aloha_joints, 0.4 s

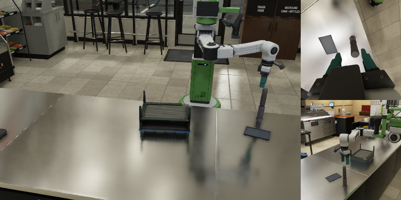R joints -1 90 -86 115 92 -95 -137, 645 380 257, -1 -2 -100, -96 29 0, 61. Torso joints 418. Base. Camera 2366 4 965, -87 -17 -45, -19 98 -1
[-0.017, 1.562, -1.499, 2.011, 1.608, -1.652, -2.386, 0.65, 0.418, 0.000, 0.000, 0.000]

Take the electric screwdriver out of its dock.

[-0.060, 1.543, -1.509, 1.982, 1.574, -1.636, -2.417, 0.69, 0.419, 0.000, 0.000, 0.000]
